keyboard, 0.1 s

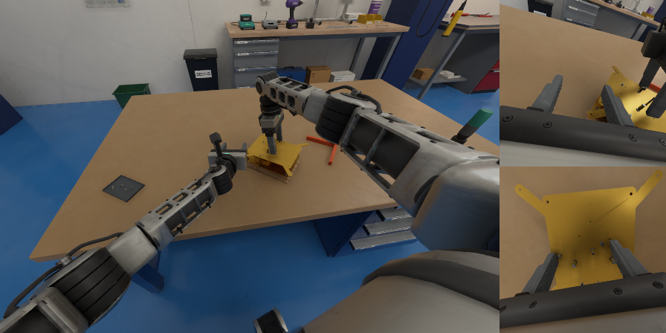R 97 424 541, 20 97 -14, -37 -6 -93, 80. L -53 409 507, 12 25 96, 99 -7 -11, 60. Base. Head -25 45. Camera 513, 0 71 71, 100 0 0

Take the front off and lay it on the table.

R> d1 r1 z4
